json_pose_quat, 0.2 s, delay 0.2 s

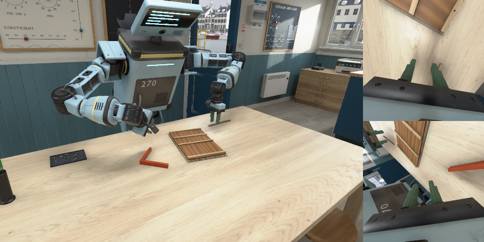R 381 -181 889, -49 63 -60, 24 -56 -79, 28. L 345 273 822, 0 -1 -100, -100 4 0, 40. Base. Camera 1265 -634 1321, -76 54 -37, 57 82 3
{"right": {"position": [0.381, -0.181, 0.889], "rotation": [0.411, -0.866, -0.224, 0.175], "gripper": 0.028}, "left": {"position": [0.345, 0.273, 0.822], "rotation": [0.001, 0.694, -0.720, 0.003], "gripper": 0.040}, "base": [0.000, 0.000, 0.000]}

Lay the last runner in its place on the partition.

{"right": {"position": [0.381, -0.182, 0.888]}, "left": {"position": [0.328, 0.327, 0.808], "rotation": [0.004, 0.708, -0.706, 0.000]}}
